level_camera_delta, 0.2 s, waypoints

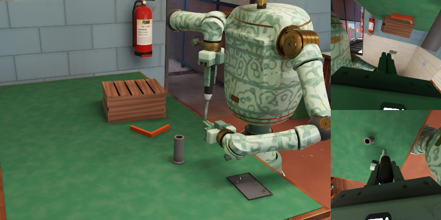R 173 421 1340, 0 100 0, 58 -1 81, 31. L 171 591 1335, -42 1 91, -91 0 -42, 2. Base. Camera 741, 1 37 93, 100 -2 0

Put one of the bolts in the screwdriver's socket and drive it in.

R499504499499500500469 L500497501501500501502
